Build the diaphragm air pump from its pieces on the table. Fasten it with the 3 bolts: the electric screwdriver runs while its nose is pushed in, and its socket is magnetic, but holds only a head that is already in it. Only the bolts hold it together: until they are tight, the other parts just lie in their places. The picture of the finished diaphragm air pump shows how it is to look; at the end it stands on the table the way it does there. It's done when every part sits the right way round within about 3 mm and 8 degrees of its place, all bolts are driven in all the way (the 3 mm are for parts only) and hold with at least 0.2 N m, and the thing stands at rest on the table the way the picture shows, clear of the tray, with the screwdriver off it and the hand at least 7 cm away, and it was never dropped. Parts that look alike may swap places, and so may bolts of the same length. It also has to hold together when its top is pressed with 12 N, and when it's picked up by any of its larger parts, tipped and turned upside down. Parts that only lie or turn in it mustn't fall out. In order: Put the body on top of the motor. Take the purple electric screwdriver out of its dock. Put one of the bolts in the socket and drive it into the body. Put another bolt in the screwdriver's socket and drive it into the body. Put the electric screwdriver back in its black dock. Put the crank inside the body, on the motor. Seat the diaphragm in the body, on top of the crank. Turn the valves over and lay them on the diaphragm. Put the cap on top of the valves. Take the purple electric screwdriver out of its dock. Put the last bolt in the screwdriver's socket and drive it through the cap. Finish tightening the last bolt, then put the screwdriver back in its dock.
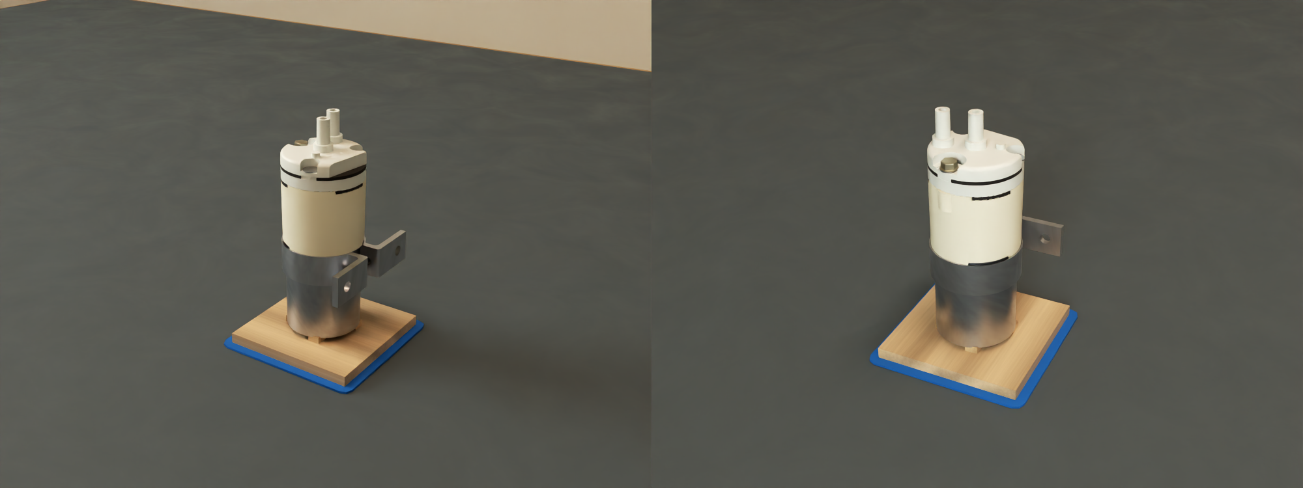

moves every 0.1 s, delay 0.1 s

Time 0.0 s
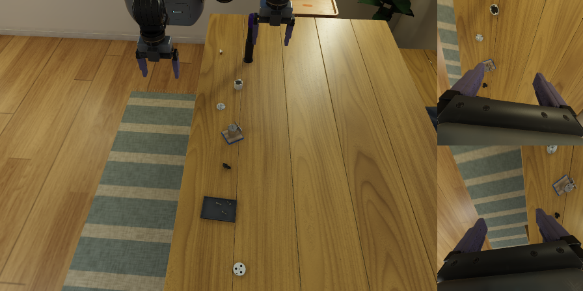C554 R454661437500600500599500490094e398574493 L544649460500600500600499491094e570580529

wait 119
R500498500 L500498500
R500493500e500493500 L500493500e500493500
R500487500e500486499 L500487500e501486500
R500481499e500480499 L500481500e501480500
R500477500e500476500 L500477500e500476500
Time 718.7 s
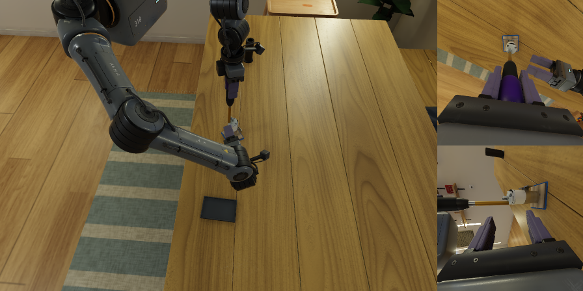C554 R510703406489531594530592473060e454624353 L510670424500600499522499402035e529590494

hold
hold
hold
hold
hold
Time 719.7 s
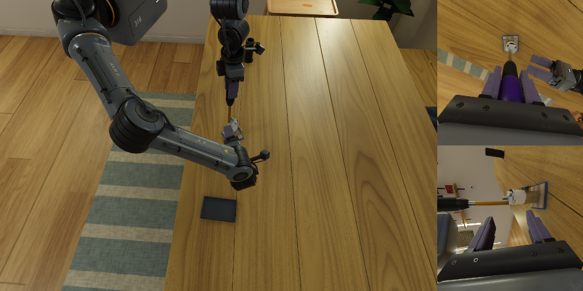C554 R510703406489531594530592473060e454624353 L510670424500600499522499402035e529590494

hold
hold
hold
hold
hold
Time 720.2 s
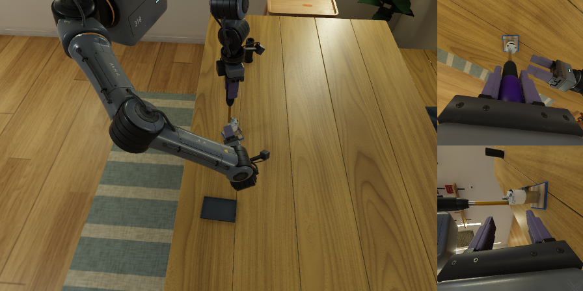C554 R510703406489531594530592473060e454624353 L510670424500600499522499402035e529590494

hold
hold
hold
hold
hold
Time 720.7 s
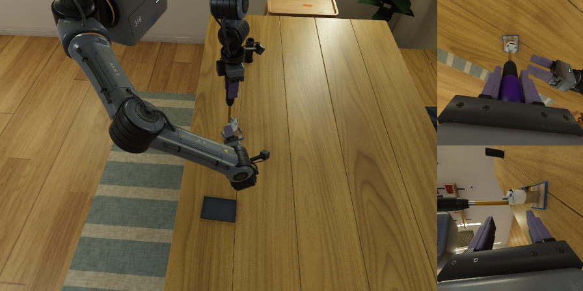C554 R510703406489531595530592473060e454624353 L510670424500600499522499402035e529590494

hold
hold
hold
hold
hold
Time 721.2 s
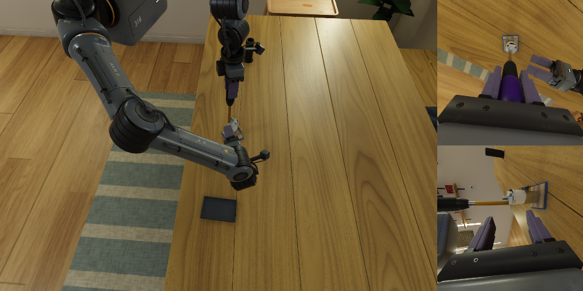C554 R510703406489531595530592473060e454624353 L510670424500600499522499402035e529590494

hold
hold
hold
hold
hold
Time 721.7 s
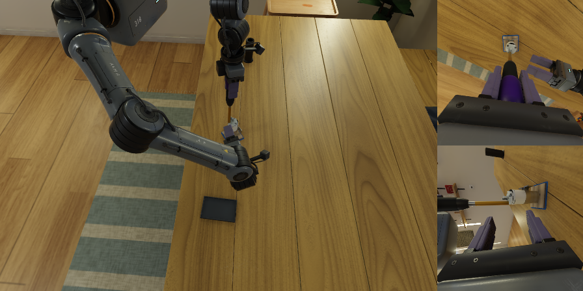C554 R510703406489531595530592473060e454624353 L510670424500600499522499402035e529590494

hold
hold
hold
hold
hold
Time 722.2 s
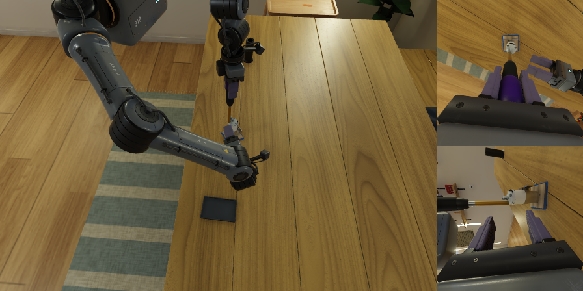C554 R510703406489531595530592473060e454624353 L510670424500600499522499402035e529590494

L500503500
L500508500
L500505500
L500498500
L500501500
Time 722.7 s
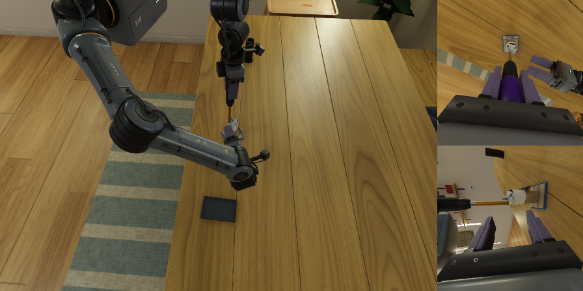C554 R510703406489531594530592473060e454624353 L510671424500600499523499403035e529591493

L500507500
L500505500
L500498500
L500500500
L500507500
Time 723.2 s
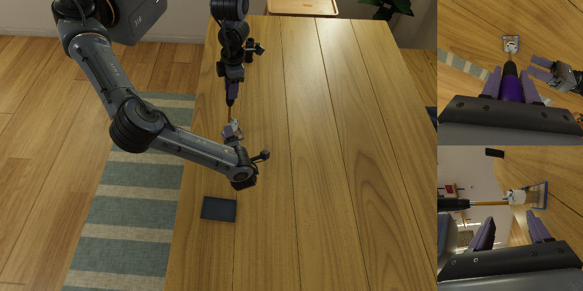C554 R510703406489531594530592473060e454624353 L510670424500600499523500403035e529590493

L500505500
L500498500
L500500501
L500507500
L500505500
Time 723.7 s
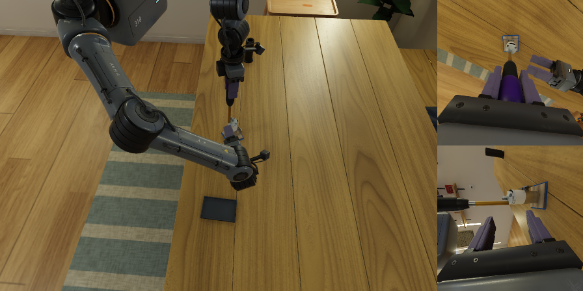C554 R510703406489531594530592473060e454624353 L510670425500600499522499403035e529590494

L500498500
L500501500
L500507500
L500505500
L500498500
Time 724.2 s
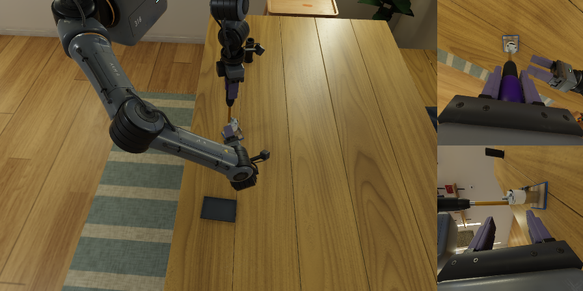C554 R510703406489531594530592473060e454624353 L510671424500600499522499403035e529591493

L500500500
L500507500
L500505500
L500498500
L500500500
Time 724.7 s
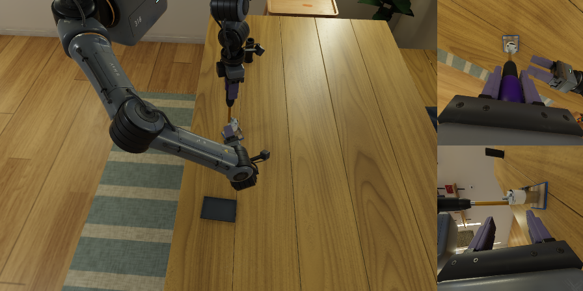C554 R510703406489531594530592473060e454624353 L510671424500600499523500403035e529591493

L500507500
L500505500
L500498500
L500500500
L500507500
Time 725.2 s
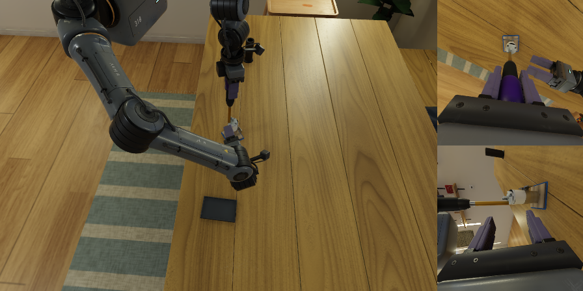C554 R510703406489531594530592473060e454624353 L510670424500600499523500403035e529591493

L500505500
L500498500
L500500500
L500507500
L500505500
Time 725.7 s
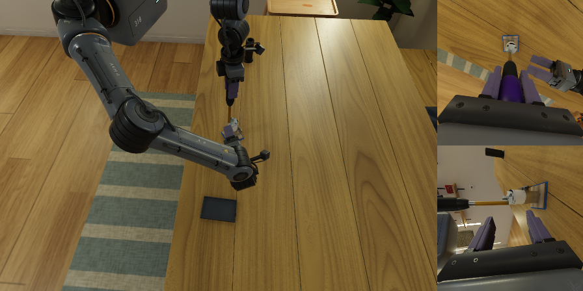C554 R510703406489531594530592473060e454624353 L510671424500600499522499403035e529591493

L500498500
L500500500
L500507500
L500505500
L500498500
